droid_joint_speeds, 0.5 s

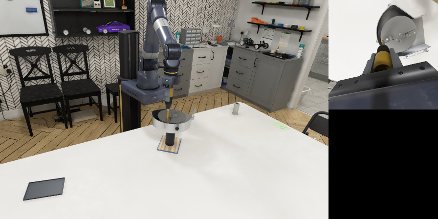R joints 26 31 82 0 68 -53, 474 -199 329, -1 0 -100, -47 88 0, 36. Torso joints 585. Base. Camera 1176 -892 776, -64 61 -46, 67 74 5

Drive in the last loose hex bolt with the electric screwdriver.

[-0.05, -0.11, 0.03, 0.01, 0.07, 0.05, 1.00, 0.000, 0.000, 0.000, 0.000]
